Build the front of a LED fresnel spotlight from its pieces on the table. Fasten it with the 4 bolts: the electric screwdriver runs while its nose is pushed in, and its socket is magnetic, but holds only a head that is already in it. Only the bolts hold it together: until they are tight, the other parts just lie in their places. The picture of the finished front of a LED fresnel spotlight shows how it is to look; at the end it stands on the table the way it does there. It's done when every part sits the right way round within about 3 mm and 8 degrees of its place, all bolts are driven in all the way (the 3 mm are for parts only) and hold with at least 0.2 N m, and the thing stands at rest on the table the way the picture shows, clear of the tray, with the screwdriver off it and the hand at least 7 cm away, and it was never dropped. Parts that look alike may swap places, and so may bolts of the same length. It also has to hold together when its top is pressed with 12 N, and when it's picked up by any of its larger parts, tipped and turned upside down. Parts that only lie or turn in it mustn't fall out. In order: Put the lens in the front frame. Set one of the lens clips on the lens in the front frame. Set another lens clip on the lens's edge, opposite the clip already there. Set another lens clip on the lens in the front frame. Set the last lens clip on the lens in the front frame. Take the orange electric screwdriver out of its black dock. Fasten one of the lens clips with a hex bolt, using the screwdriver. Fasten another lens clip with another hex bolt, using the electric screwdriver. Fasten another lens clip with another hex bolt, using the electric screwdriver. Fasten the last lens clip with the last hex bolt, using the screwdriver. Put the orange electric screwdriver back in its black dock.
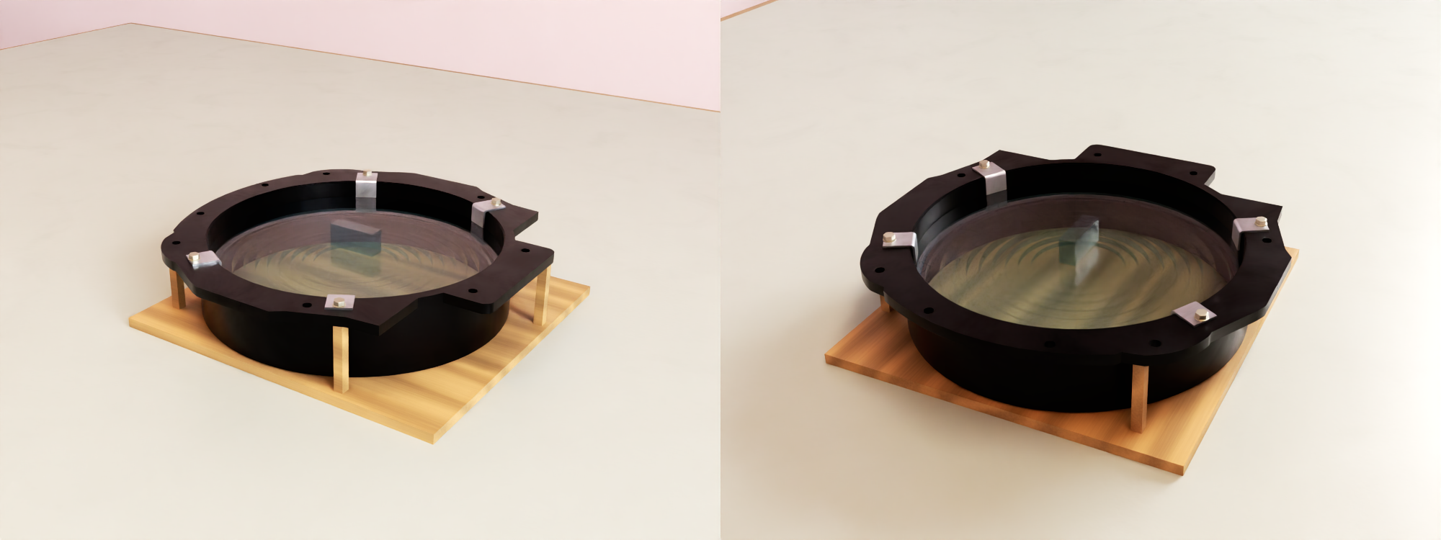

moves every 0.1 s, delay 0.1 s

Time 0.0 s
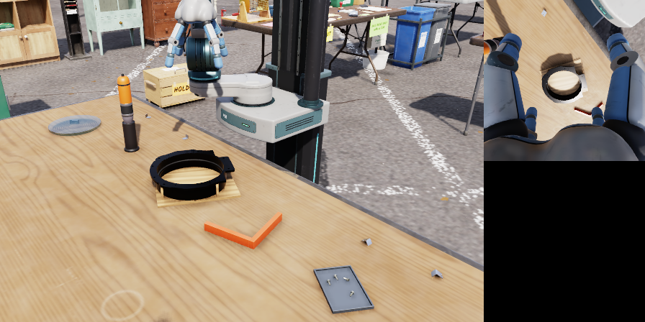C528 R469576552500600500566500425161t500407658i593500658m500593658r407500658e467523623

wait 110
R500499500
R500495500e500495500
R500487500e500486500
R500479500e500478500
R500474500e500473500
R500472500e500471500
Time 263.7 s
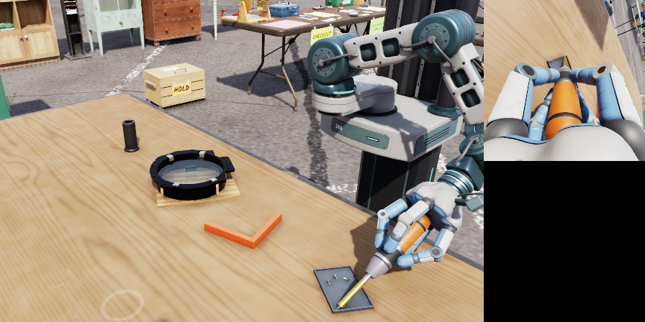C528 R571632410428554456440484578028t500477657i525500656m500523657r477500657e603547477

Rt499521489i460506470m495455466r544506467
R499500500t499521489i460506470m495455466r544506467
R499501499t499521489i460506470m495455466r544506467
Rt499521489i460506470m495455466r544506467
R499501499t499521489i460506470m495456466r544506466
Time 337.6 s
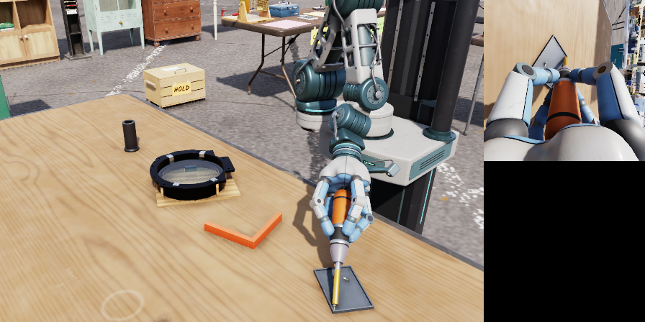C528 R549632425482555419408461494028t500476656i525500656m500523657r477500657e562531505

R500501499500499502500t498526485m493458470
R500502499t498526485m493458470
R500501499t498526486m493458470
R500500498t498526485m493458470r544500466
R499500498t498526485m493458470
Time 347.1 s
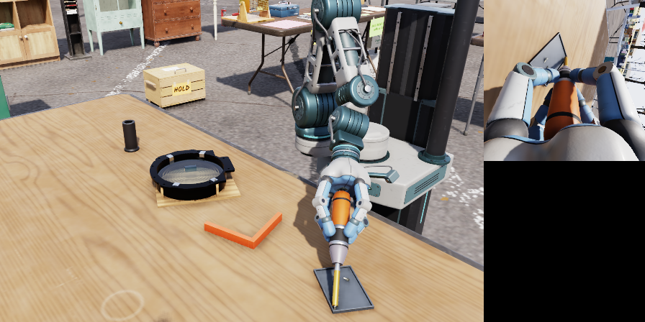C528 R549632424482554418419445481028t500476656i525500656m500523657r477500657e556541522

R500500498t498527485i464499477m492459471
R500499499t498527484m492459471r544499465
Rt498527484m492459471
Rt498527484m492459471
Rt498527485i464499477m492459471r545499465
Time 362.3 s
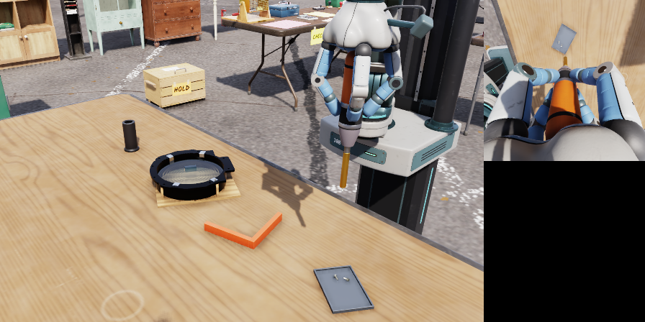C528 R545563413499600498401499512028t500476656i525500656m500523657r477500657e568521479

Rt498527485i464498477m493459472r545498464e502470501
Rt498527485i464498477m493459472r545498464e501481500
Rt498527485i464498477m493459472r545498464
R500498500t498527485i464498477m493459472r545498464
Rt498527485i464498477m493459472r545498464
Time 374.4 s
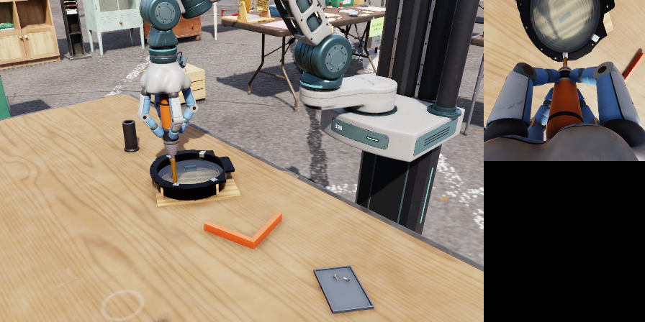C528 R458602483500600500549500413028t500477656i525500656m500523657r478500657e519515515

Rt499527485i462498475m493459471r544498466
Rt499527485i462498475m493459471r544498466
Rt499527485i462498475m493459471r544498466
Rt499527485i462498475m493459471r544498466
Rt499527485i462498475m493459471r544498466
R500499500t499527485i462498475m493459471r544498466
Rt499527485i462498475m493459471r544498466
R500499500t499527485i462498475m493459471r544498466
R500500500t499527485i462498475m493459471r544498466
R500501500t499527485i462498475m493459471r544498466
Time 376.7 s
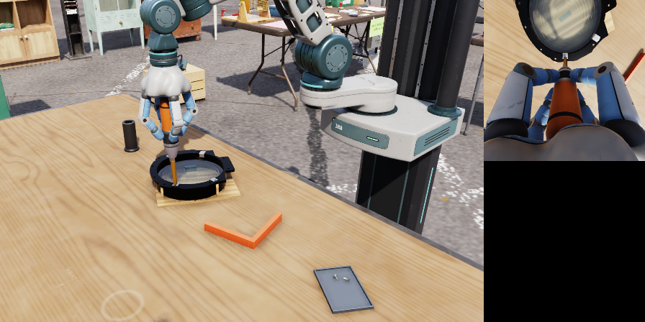C528 R458603482500600500549500413028t500477656i525500656m500523657r478500657e519516515

R500503500t499526486i462498475m494459471r543498467
Rt499526485i462498474m494459470r544498466
R500503500t499526485i462498475m494459471r544498466
Rt499526485i462498474m494459470r544498466
R500504501t499526486i462498475m494459471r543498467
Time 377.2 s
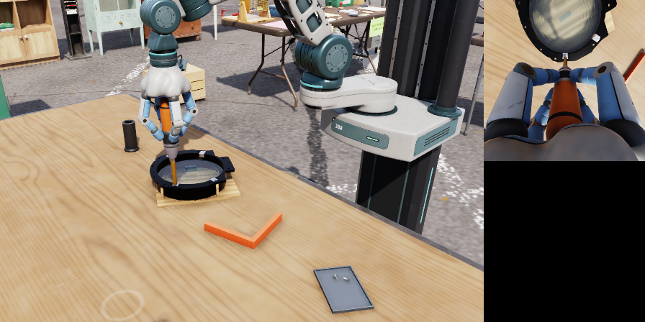C528 R458603482500600500549500413028t500477656i525500656m500523657r478500657e518516515

Rt499526486i462498475m494459471r543498467
R500503500t499526485i462498474m494459470r544498466
Rt499526485i462498474m494459470r544498466
Rt499526485i462498474m494459470r544498466
R500503500t499526486i462498475m494459471r543498467
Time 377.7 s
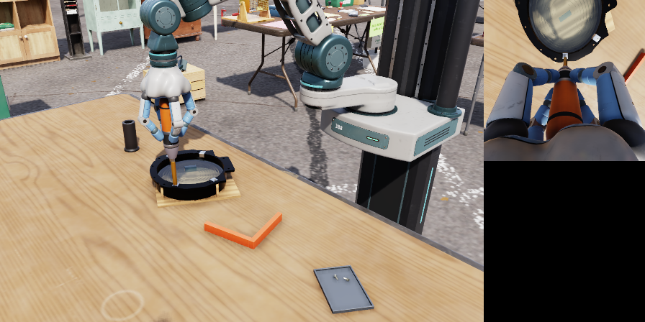C528 R458604482500600500549500413028t500477656i525500656m500523657r478500657e518516515

R500504500t499526486i462498475m494459471r543498467
Rt499526485i462498474m494459470r544498466
Rt499526485i462498474m494459470r544498466
Rt499526485i462498474m494459470r544498466
Rt499526486i462498475m494459471r543498467
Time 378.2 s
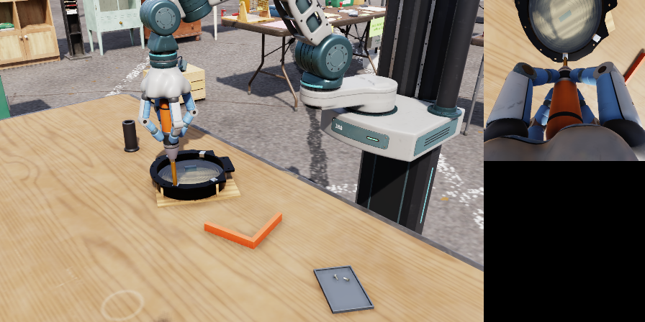C528 R458604482500600500549500413028t500477656i525500656m500523657r478500657e518516515

Rt499526486i462498475m494459471r543498467
Rt499526485i462498474m494459470r544498466
R500504500t499526485i462498474m494459470r544498466
Rt499526485i462498474m494459470r544498466
R500503500t499526485i462498474m494459470r543498466
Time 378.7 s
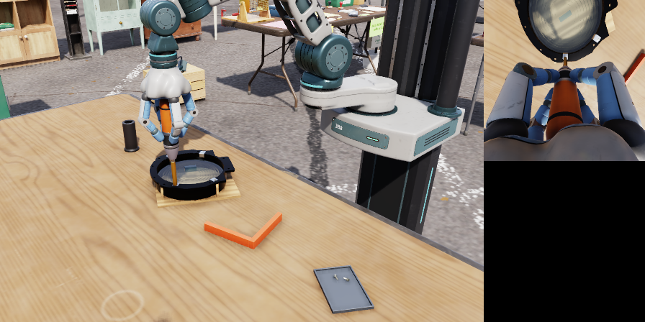C528 R458604482500600500549500413028t500477656i525500656m500523657r478500657e518516515

Rt499526485i462498474m494459470r543498466
Rt499526485i462498474m494459470r543498466
Rt499526485i462498474m494459470r543498466
Rt499526485i462498474m494459470r543498466
Rt499526485i462498474m494459470r543498466
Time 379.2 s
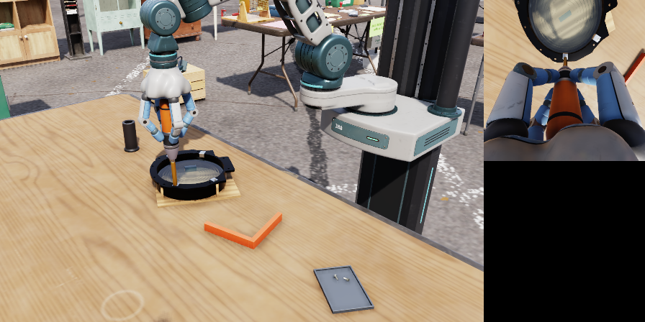C528 R458604482500600500549500413028t500477656i525500656m500523657r478500657e518516515

Rt499526485i462498474m494459470r543498466
Rt499526485i462498474m494459470r543498466
Rt499526485i462498474m494459470r543498466
R500502500t499526485i462498474m494459470r543498466
R500500500t499526485i462498474m494459470r543498466
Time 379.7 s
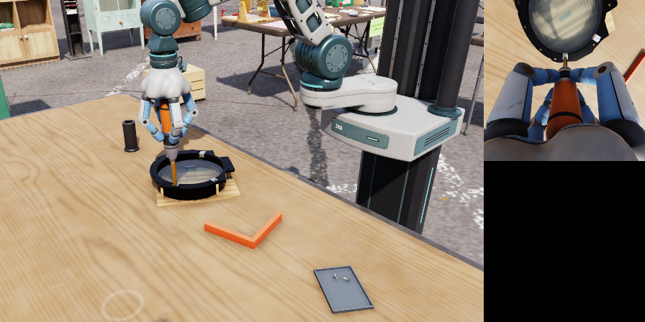C528 R458604482500600500549500413028t500477656i525500656m500523657r478500657e518516515

R500498500t499526485i462498474m494459470r543498467
R501497500t499526485i462498474m494459470r543498467
R501497500t499526485i462498474m494459470r543498466
R500495500t499526485i462498474m494459470r543498466
R500493500t499526485i462498474m494459470r544498466
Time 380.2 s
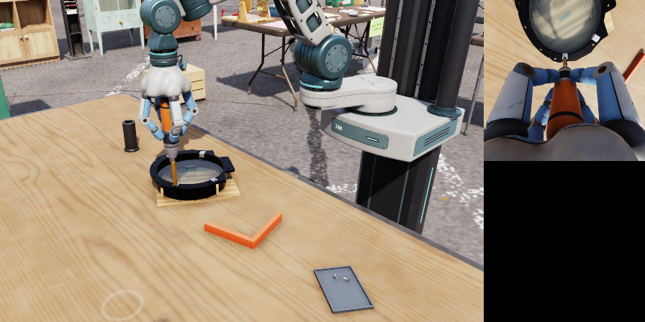C528 R458603482500600500549500413028t500477656i525500656m500523657r478500657e519516515

R500492500t499526485i461498474m494459470r544498466
R500494500t499526485i461498474m494459470r543498467
Rt499526485i461498474m494459470r543498467
Rt499526485i461498474m494459470r543498467
Rt499526485i461498474m494459470r543498466
Rt499526485i461498474m494459470r543498466
Rt499526486i461498474m494459471r543498467
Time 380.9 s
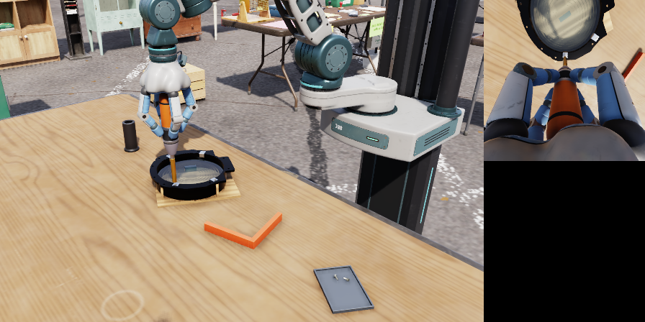C528 R458601482500600500549500413028t500477656i525500656m500523657r478500657e519515515

Rt499526485i461498474m494459470r543498467
Rt499526486i461498474m494459471r543498467
Rt499526486i461498474m494459471r544498467
Rt499526486i461498474m494459471r544498467
Rt499526485i461498474m494459470r543498467
Rt499526485i461498474m494459470r543498467
Rt499526486i461498474m494459471r543498467
Rt499526486i461498474m494459471r543498467
Rt499526485i461498473m494459470r544498466
Rt499526485i461498473m494459470r544498466
Rt499526486i461498474m494459470r543498467
Rt499526486i461498474m494459470r543498467
Rt499526486i461498474m494459470r543498467
Rt499526485i461498473m494459470r544498466
Rt499526485i461498473m494459470r544498466
Rt499526486i461498474m494459470r543498467
Rt499526486i461498474m494459470r543498467
Rt499526486i461498474m494459470r543498467
Rt499526485i461498473m494459470r543498466
Rt499526485i461498473m494459470r544498466
Rt499526486i461498474m494459470r543498467
Rt499526486i461498474m494459470r543498467
Rt499526485i461498473m494459470r543498467
Rt499526485i461498473m494459470r543498466
Rt499526486i461498474m494459470r543498467
Rt499526486i461498474m494459470r543498467
Rt499526486i461498474m494459470r543498467
Rt499526485i461498473m494459470r543498466
Rt499526485i461498473m494459470r543498466
Rt499526485i461498473m494459470r543498467
Rt499526485i461498473m494459470r543498467
Rt499526485i461498473m494459470r543498467
Rt499526486i461498474m494459470r543498467
Rt499526486i461498473m494459470r543498467
Rt499526486i461498473m494459470r543498467
Rt499526486i461498473m494459470r543498467
Rt499526485i461498473m494459470r543498467
Rt499526485i461498473m494459470r543498467
Rt499526486i461498473m494459470r543498467
Rt499526486i461498473m494459470r543498467
Rt499526486i461498473m494459470r543498467
Rt499526486i461498473m494459470r543498467
Rt499526486i461498473m494459470r543498467
Rt499526486i461498473m494459470r543498467
Rt499526486i461498473m494459470r543498467
Rt499526486i461498473m494459470r543498467
Rt499526486i461498473m494459470r543498467
R503494498t499526486i461498473m494459470r543498467
R507489495500502500500t499526486i461498473m494459470r543498467
R515486488500505500500t499526486i461498473m494459470r543498467
R525487479500508500500t499526486i461498473m494459470r543498467
R533489471500510500500t499526486i461498473m494459470r543498467
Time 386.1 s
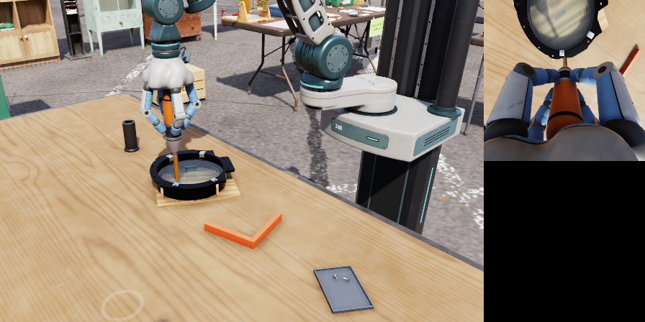C528 R461598480500600500546500411028t500477656i525500656m500523657r478500657e522514515

R537492469500511499500t499526486i461498473m494459470r543498467
R538494469500512499500t499526486i461498473m494459470r543498467
R537495468500512500500t499526486i461498473m494459470r543498467
R538495467500512500500t499526486i461498473m494459470r543498467
R540497467500512499500t499526486i461498473m494459470r543498467
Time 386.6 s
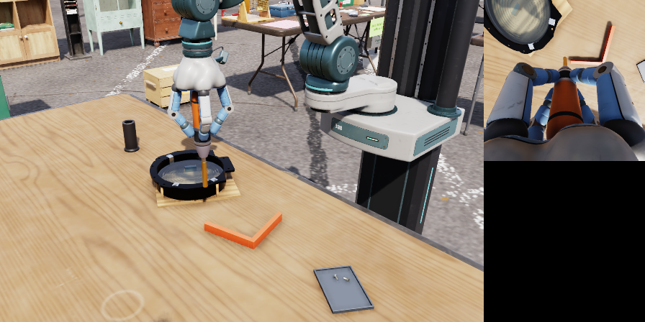C528 R480594464500600500526500403028t500477656i525500656m500523657r478500657e534510508

R540499467500512499500t499526486i461498473m494459470r543498467
R538499466500512500500t499526486i461498473m494459470r543498467
R538498467500512500500t499526486i461498473m494459470r543498467
R539498468500512499500t499526486i461498473m494459470r543498467
R539499469499512499500t499526486i461498473m494459470r543498467
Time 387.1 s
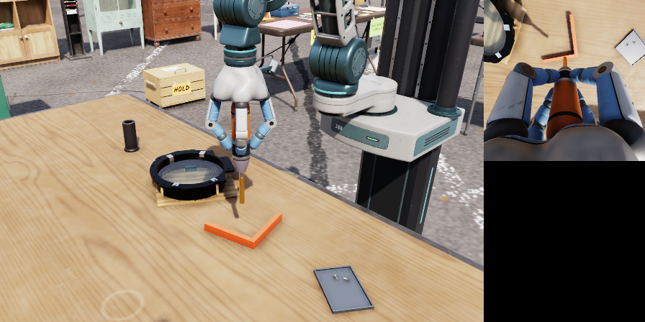C528 R502594446500600501503501400028t500477656i525500656m500523657r478500657e545509500

R538500467499512500500t499526486i461498473m494459470r543498467
R536505467500512500500t499526486i461498473m494459470r543498467
R534513469500512500500t499526486i461498473m494459470r543498467
R533520471500512500500t499526486i461498473m494459470r543498467
R534522472499512499500t499526486i461498473m494459470r543498467
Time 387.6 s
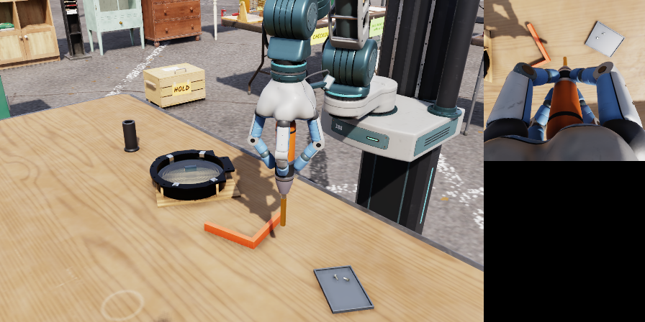C528 R520596430500600500482500402028t500477656i525500656m500523657r478500657e553510489

R534523473499511499500t499526486i461498473m494459470r543498467
R532523475500511500500t499526486i461498473m494459470r543498467
R526518480500509500500t499526486i461498473m494459470r543498467
R518511486499506500500t499526486i461498473m494459470r543498467
R509504494499503500500t499526486i461498473m494459470r543498467
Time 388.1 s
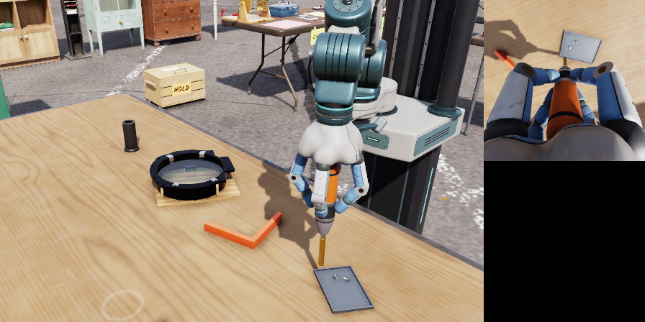C528 R538609415501600501462501408028t500477656i525500656m500523657r478500657e560515477

Rt499526486i461498473m494459470r543498467
R500499500t499526486i461498473m494459470r543498467
Rt499526486i461498473m494458470r543498467
Rt499526486i461498473m494458470r543498467
R500498501t499526486i461498473m494459470r543498467
Rt499526486i461498473m494459470r543498467
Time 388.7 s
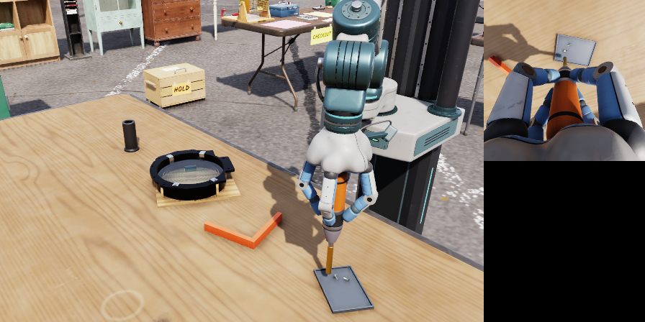C528 R541611413501600500458500409028t500477656i525500656m500523657r478500657e561515475

Rt499526486i460498473m494458470r543498467
Rt499526486i460498473m494458470r543498467
Rt499526486i460498473m494458470r543498467
Rt499526486i460497473m494458470r543498467
Rt499526486i460497473m494458470r543498467
Rt499526486i460497473m494458470r543498468
Rt499526486i460497473m494458470r543498468
Rt499526486i460497473m494458470r543498467
Rt499526486i460497473m494458470r543498467
Rt499526486i460497473m494458470r543498467
Rt499526486i460497473m494458470r543498468
Rt499526486i460497473m494458470r543498468
Rt499526486i460497472m494458470r543498467
Rt499526486i460497473m494458470r543498467
Rt499526486i460497473m495458470r543498468
Rt499526486i460497473m495458470r543498468
Rt499526486i460497472m495458470r543498467
Rt499526486i460497472m495458470r543498467
Rt499526486i460497472m495458470r543498467
Rt499526486i460497473m495458470r543498468
Rt499526486i460497473m495458470r543498468
Rt499526486i460497472m495458470r543498467
Rt499526486i460497472m495458470r543498467
Rt499526486i460497472m495458470r543498467
Rt499526486i460497473m495458470r543498468
Rt499526486i460497473m495458470r543498468
Rt499526486i460497472m495458470r543498467
Rt499526486i460497472m495458470r543498467
Rt499526486i460497472m495458470r543498467
Rt499526486i460497473m495458470r543498468
Rt499526486i460497473m495458470r543498468
Rt499526486i460497472m495458470r543498467
Rt499526486i460497472m495458470r543498467
Rt499526486i460497472m495458470r543498467
Rt499526486i460497472m495458470r543498468
Rt499526486i460497472m495458470r543498468
R501499501t499526486i460497472m495458469r543498467
R506500502t499526486i460497472m495458470r543498467
R510501503t499526486i460497472m495458470r543498468
R510502503t499526486i460497472m495458470r543498468
R508503503500501500500t499526486i460497472m495458469r543498467
